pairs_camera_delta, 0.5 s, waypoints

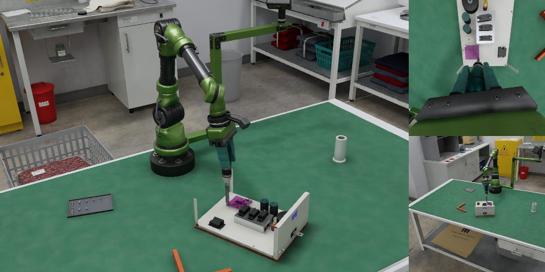R 72 75 1412, 20 90 38, -45 43 -78, 31. Camera 905, -4 -89 -46

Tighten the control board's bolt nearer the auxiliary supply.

position x=+0 y=+3 z=+2 grip=-31
